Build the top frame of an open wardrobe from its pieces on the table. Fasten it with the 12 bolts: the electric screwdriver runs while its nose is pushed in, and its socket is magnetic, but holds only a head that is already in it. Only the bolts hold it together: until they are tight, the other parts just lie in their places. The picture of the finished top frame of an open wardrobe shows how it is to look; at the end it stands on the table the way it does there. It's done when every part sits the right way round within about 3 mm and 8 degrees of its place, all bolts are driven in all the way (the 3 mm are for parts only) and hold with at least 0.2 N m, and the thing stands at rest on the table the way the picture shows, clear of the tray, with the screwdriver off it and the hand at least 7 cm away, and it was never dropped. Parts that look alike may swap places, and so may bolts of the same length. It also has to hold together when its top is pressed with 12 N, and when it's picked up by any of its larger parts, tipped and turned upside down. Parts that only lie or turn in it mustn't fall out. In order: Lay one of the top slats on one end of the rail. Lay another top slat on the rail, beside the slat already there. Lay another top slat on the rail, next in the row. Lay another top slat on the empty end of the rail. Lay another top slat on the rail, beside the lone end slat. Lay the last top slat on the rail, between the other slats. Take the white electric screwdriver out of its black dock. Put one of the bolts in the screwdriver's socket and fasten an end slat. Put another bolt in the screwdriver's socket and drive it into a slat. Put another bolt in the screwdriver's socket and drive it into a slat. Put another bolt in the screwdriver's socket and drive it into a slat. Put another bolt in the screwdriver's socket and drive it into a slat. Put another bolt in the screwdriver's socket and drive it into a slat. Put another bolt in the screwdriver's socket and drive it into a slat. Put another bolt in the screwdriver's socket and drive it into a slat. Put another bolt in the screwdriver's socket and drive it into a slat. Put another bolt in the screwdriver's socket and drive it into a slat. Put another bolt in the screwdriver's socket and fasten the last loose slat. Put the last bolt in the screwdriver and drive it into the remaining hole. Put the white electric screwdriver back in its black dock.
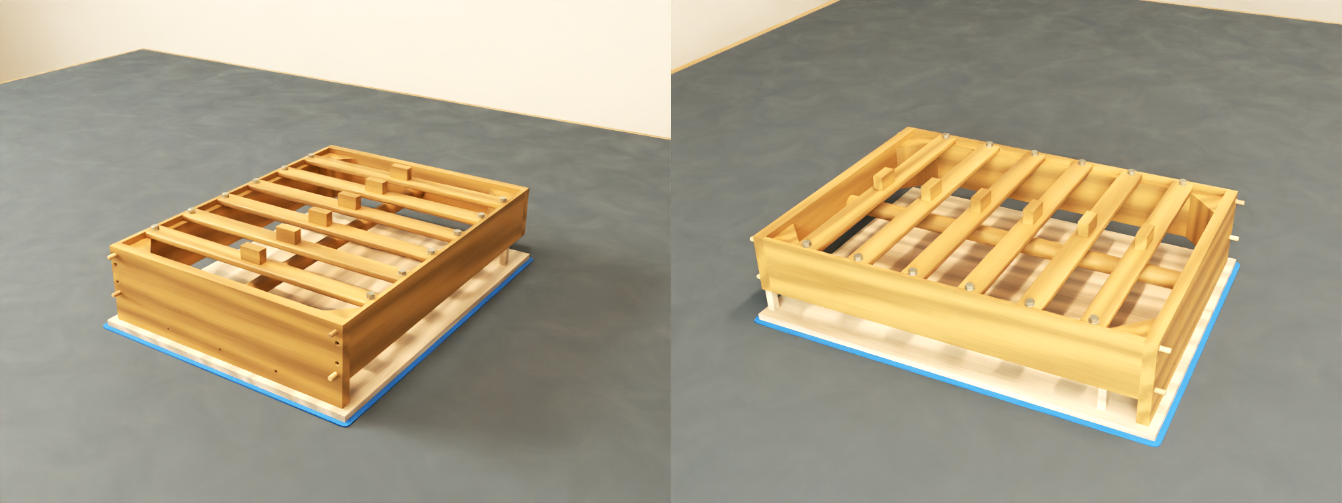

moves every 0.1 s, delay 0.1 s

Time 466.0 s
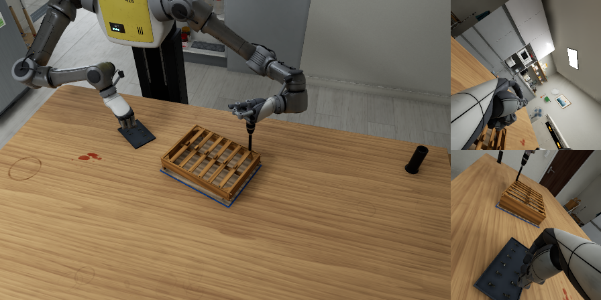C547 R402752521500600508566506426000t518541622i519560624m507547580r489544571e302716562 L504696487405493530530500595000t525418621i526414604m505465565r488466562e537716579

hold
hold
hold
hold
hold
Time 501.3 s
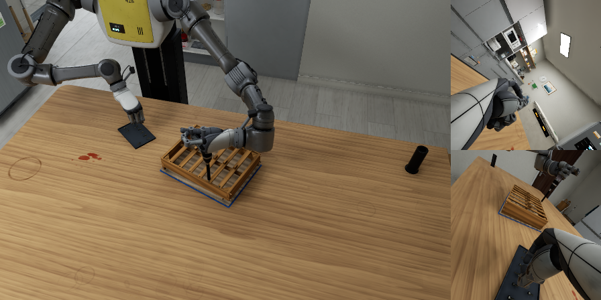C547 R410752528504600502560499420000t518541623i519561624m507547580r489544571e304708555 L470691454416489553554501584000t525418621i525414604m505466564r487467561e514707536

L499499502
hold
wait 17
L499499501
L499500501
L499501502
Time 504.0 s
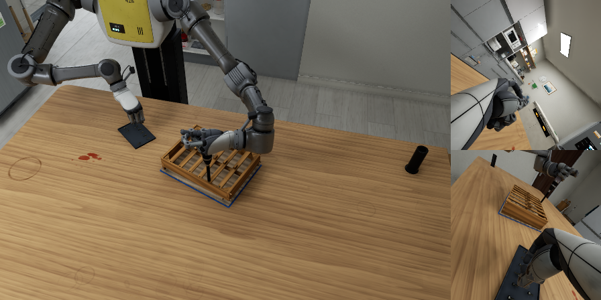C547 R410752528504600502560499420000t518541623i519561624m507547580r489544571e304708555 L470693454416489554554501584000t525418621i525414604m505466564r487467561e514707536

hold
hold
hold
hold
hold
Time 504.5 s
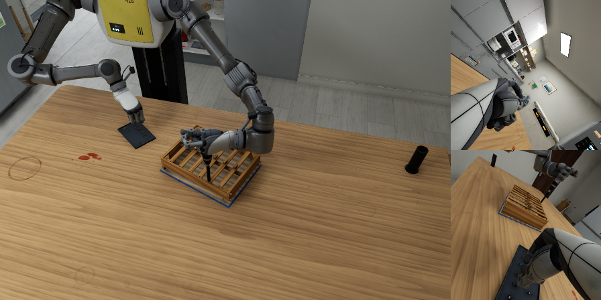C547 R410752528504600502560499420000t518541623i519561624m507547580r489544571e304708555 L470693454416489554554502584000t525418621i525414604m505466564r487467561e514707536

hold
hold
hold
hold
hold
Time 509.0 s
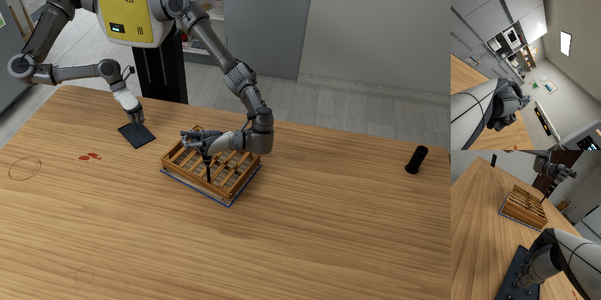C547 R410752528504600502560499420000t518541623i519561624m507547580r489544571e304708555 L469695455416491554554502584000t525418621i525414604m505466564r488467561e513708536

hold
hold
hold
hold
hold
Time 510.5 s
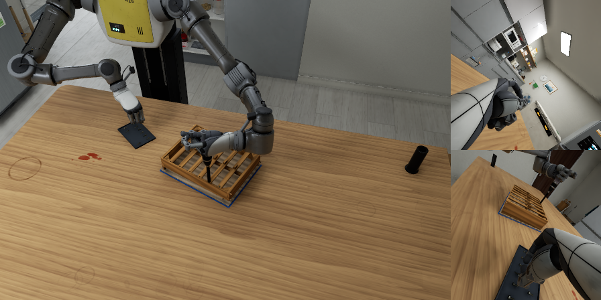C547 R410752528504600502560499420000t518541623i519561624m507547580r489544571e304708555 L470695455416491553553502585000t525418621i525414604m505465565r488466561e513708536

L499502501
hold
hold
hold
hold
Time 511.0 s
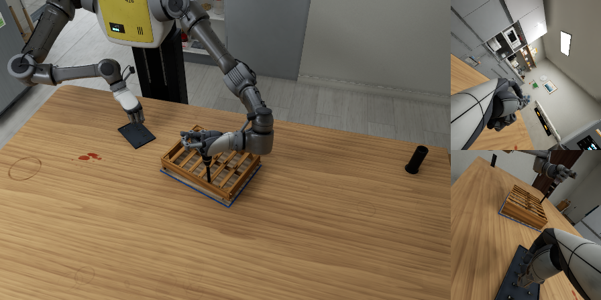C547 R410752528504600502560499420000t518541623i519561624m507547580r489544571e304708555 L469695455416491554554502584000t525418621i525414604m505465565r488467561e513708536

hold
hold
hold
hold
hold
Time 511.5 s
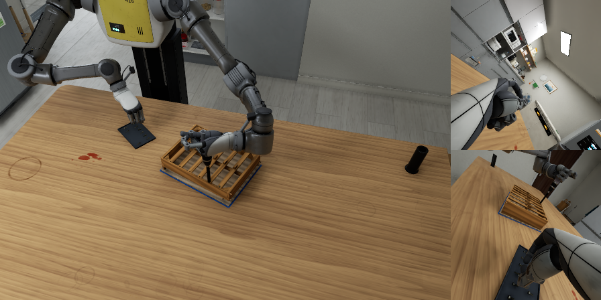C547 R410752528504600502560499420000t518541623i519561624m507547580r489544571e304708555 L469695455416491554554502584000t525418621i525414604m505465565r488467561e513708536

hold
hold
hold
hold
hold
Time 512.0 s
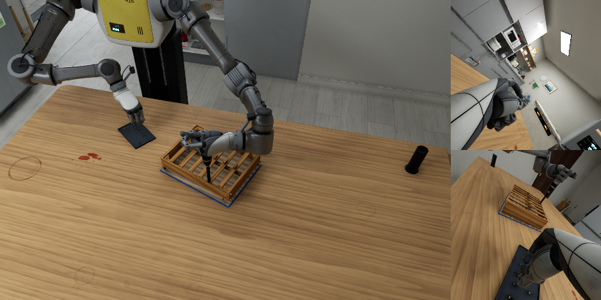C547 R410752528504600502560499420000t518541623i519561624m507547580r489544571e304708555 L469695455416491554554502584000t525418621i525414604m505465565r488467561e513708536

hold
hold
L500501501
L500499501
L501497501
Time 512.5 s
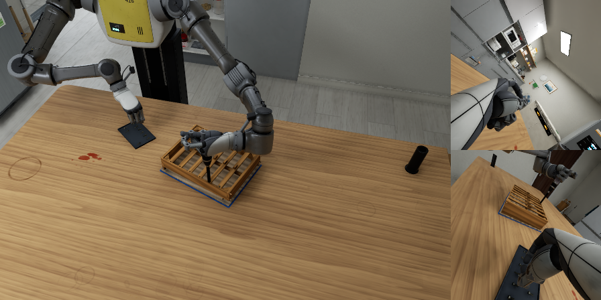C547 R410752528504600502560499420000t518541623i519561624m507547580r489544571e304708555 L469695455416491554554502584000t525418621i525414604m505465565r488467561e513708536

L501496500
L501496500
L501496501
L500495502
hold
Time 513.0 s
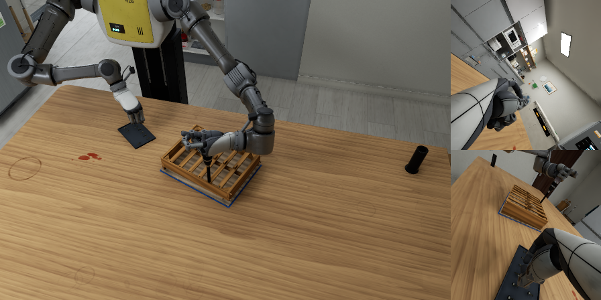C547 R410752528504600502560499420000t518541623i519561624m507547580r489544571e304708555 L470694454416489554554501584000t525418621i525414604m505466564r488467561e513707536

L499494502
L499493502
L499494502
L499496502
hold
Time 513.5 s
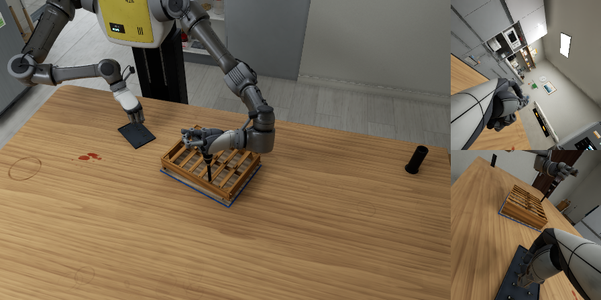C547 R410752528504600502560499420000t518541623i519561624m507547580r489544571e304708555 L470692454416489554554501584000t525418621i525414604m505466564r488467560e514707536

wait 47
R499503501500501500500
R500510501500502500500
R500516502500503500500
R501519502500503500500
R500517502
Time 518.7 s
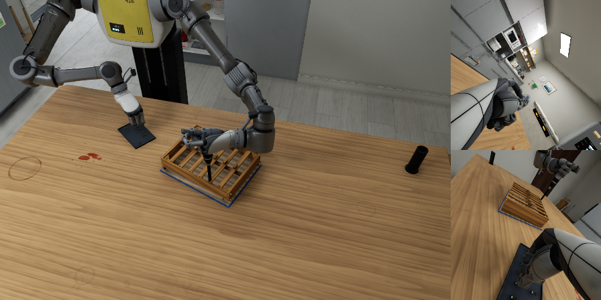C547 R410756528504600502558499419000t518541623i519561624m507547580r489544571e305711556 L470692454416489554554501584000t525418621i525414604m505466564r488467560e514707536

R500513502500501500500
R499510501
R500508501
R499506501
hold
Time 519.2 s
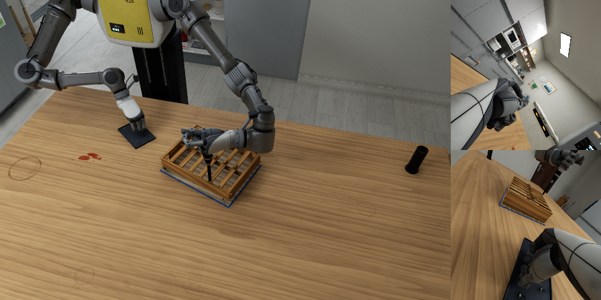C547 R411763528504600503557500418000t518541623i519561624m507547580r489544571e306715559 L470692454416489553554501584000t525418621i525414604m505466564r488467560e514707536

R499500501
hold
hold
hold
hold
Ri500499501
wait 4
R499501501t500503500i500497500
Rt500501500i500499500
Rt501504498i501496498m500500499r500500499
Rt501507497i501494497m500500496r500500497
Rt501507498r500500497
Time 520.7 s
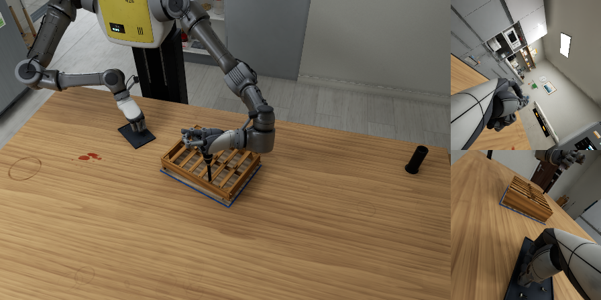C547 R411764528504600503557500418000t519544622i520557623m507547579r489544571e306716559 L470692454416489553554501584000t525418621i525414604m505466564r488467560e514707536

Rm500500497r500500497
Rt500505498m500500497r500500497
Rt500505498m500500497r500500497e503512508
Rt500505498m500500497r500500497
Rt500505498m500500497r500501497
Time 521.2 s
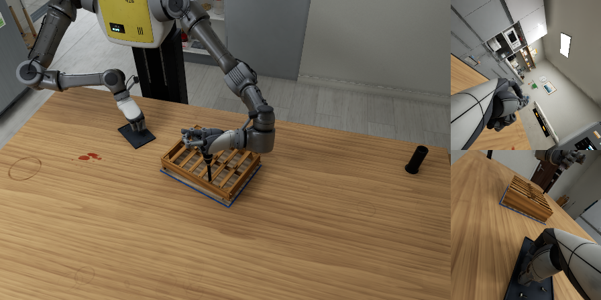C547 R411764528504600503557500418000t519545622i520557623m507547573r489544566e306717561 L470692454416489553554501584000t525418621i525414604m505466564r488467560e514707536

Rt500505498m500500497r500501497
Rt500505498m500500497r500501497
Rt500505498m500501497
Rt500505498r500501498
Rt500505498m500501499
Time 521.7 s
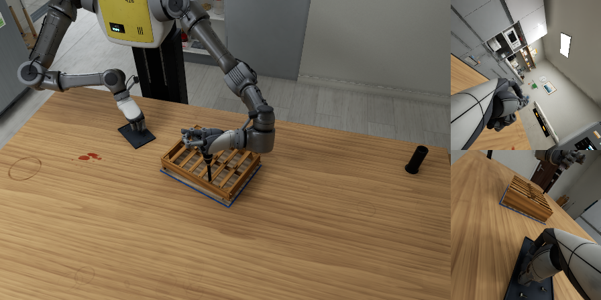C547 R411764528504600502557500418000t519545622i520557623m507548568r489545561e306719562 L470692454416489553554501584000t525418621i525414604m505466564r488467560e514707536

Rt500505498r500501499
Rt500505498
Rt500505498
Rt500505498
Rt500505498
R500498502t500505498 L499496502
R500490501t500505498 L497489504
R500481500498500501500t500505498 L494481507
R499477497494497507500t500505498 L485479516499502499500
R500478495488495514500t500505498 L475481525500504500500
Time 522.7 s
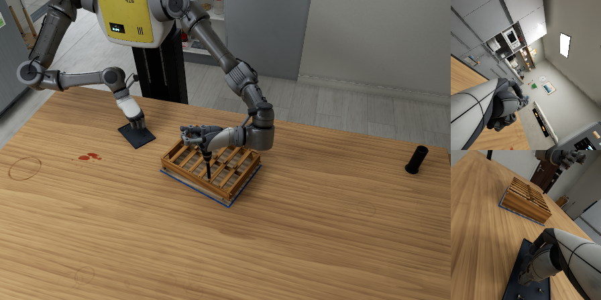C547 R411760528504600502557499418000t519545622i520557623m507548568r489546560e306717560 L469689455416489554554502584000t525418621i525414604m505466564r488467560e515707537

R500480492484493519500t500505498 L466483531500506500500
R500482490483492521500t500505498e526469472 L461484535500506500500
R500482489481491522500t500505498 L458484537500506500500e504510513
R499482490480492521500t500505498 L459485538500506500500
R499482490480492520500t500505498 L459484538499507500500
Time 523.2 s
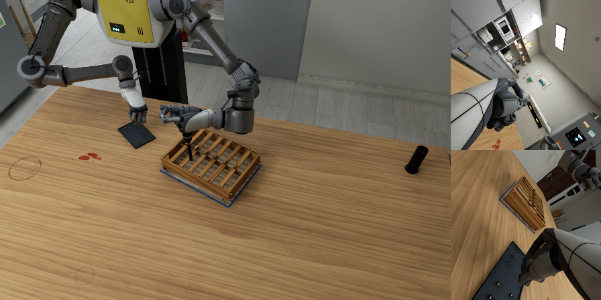C547 R410751522474593474567498426000t519545622i520557623m507548568r489546560e317704548 L453681470422489561561501579000t525418621i525414604m505466564r488467560e518713544

R499483490480492519500t500505498 L459485538499507500500
R499483489479492518500t500505498 L459484537500506499500
R498483489478492518500t500505498e521475487 L459483538500506499500
R498484490478492517500t500505498 L459483538500506500500e498501497
R497484489477492516500t500505498 L458484538500506500500
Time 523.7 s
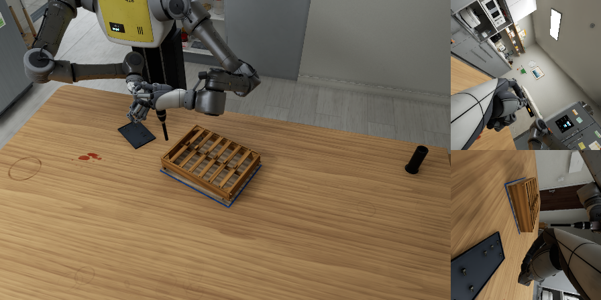C547 R408741515454564439578496437000t519545622i520557623m507548568r489546560e328692540 L432673490429489570570501571000t525418621i525414604m505466564r488467560e518716547

R497485489477492516500t500505498 L458484538499506500500
R497484490478492515500t500505498e515479494 L457484538499506500500
R497481493484494510500t500505498 L457485538500506500500
R498478496492497505500t500505498 L459485537500506499500
R498477498t500505498 L461486535500506499500
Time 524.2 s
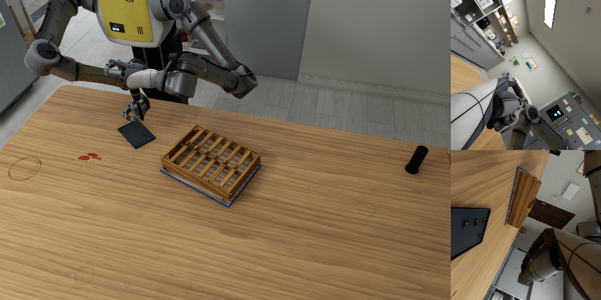C547 R407731508452524415587496450000t519545622i520557623m507548568r489546560e336681537 L412665509438488578578502563000t525418621i525414604m505466564r488467560e514716544

R499479500t500505498e499485497 L466488530499505500500
R499487501t500505498 L476498521499503500500e491500491
R500494501499500500500t500505498 L487506512
Rt500505498 L495506505
R500500502t500505498
